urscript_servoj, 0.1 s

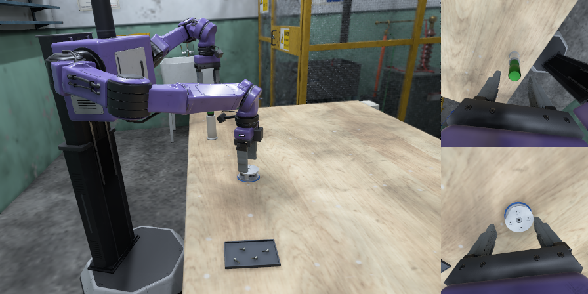R joints 84 33 84 87 -65 -95 92, 543 -124 60, 0 2 -100, 15 99 2, 79. L joints 136 69 60 139 -36 -106 -134, 334 213 227, 0 0 -100, -80 -60 0, 58. Torso joints 701. Camera 683 -969 469, -24 89 -38, 97 24 -5
servoj([1.4598, 0.5768, 1.4731, 1.5109, -1.1365, -1.6658, 1.6004]) # right
rq_move(40) # right
servoj([2.3788, 1.1978, 1.0447, 2.4241, -0.6259, -1.8433, -2.3464]) # left
rq_move(99) # left
set_torso([0.701])

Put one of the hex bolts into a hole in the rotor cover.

servoj([1.4912, 0.7042, 1.4881, 1.5311, -1.0489, -1.7308, 1.5655]) # right
rq_move(73) # right
servoj([2.3860, 1.1952, 1.0477, 2.4207, -0.6134, -1.8496, -2.3445]) # left
set_torso([0.698])
